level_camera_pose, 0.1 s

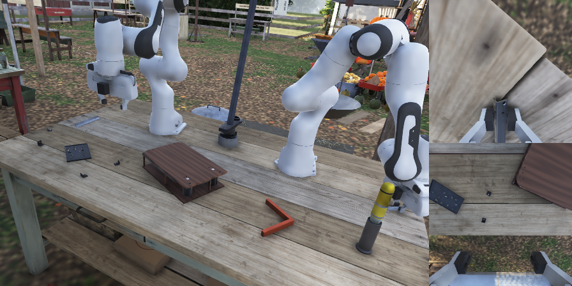R -335 356 1010, 0 100 0, 89 0 -45, 80. L 746 635 891, -1 100 4, 14 4 -99, 16. Camera 648, 3 43 90, 100 -8 0
R416589503500600500589500455080 L686659473499600504514504401016

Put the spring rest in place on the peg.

L686660473499600504515504401011
